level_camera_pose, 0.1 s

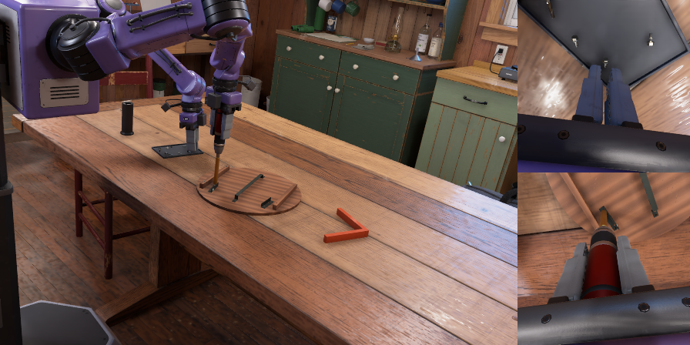R -53 465 1375, 0 100 0, 75 0 -66, 31. L -151 612 1635, 10 99 -3, 29 0 96, 10. Base. Camera 639, 5 38 92, 99 -12 0
R487616594500600500575500434031 L462653659510599497529500596010 B500500500

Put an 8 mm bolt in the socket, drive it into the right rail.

R486617594500600500575500434000
